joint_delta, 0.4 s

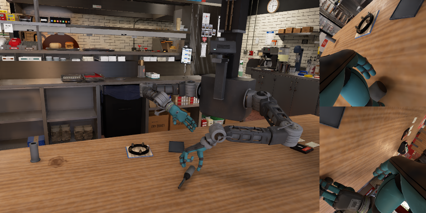R joints 84 56 -84 118 126 -39 -144, 480 -16 191, 62 73 -28, -77 50 -40, 96, tips 15 -12 123, 21 105 124, 4 106 125, -13 107 122. L joints 69 44 -76 98 83 -53 -34, 570 98 31, 23 4 -97, -20 98 0, 60, tips 15 -9 124, 23 -84 126, 7 -85 125, -10 -40 66. Torso joints 190. Base. Camera 1494 607 623, -76 -59 -27, -62 78 3

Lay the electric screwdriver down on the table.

R500500500500500500500500t500500500i500500500m500500499r500499500 L526501519508518465510500t500500500i500500500r500500500
